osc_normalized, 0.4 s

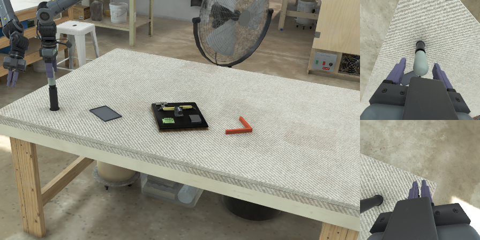R 471 -261 903, 58 0 -82, 28 -94 19, 11. L 392 -92 955, 0 1 -100, -98 -19 0, 72. Base. Camera 2140 722 1663, -89 -10 -45, -14 99 6

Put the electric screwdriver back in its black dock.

[0.000, 0.000, 0.000, 0.000, 0.000, 0.000, 0.77, 0.008, 0.000, 0.345, 0.000, 0.000, 0.000, -0.66, 0.000, 0.000, 0.000]
